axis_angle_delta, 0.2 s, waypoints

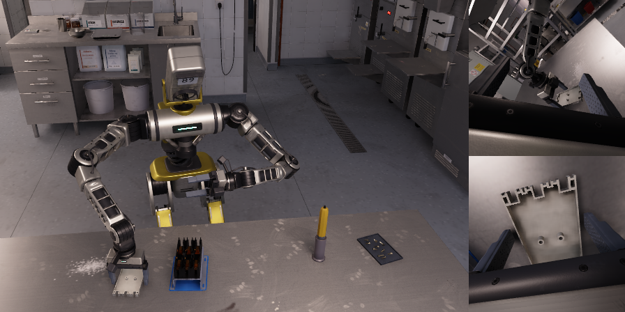R 533 -296 774, 0 0 -100, -32 -95 0, 100. L 389 -49 1011, 1 -100 0, -50 -1 -87, 100. Base. Camera 1674 -261 1864, -84 24 -49, 28 96 0

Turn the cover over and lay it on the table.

right position: 0.0 0.0 0.0; gripper: 7.3
left position: 0.0 0.0 0.0
base: 0.0 0.0 0.0
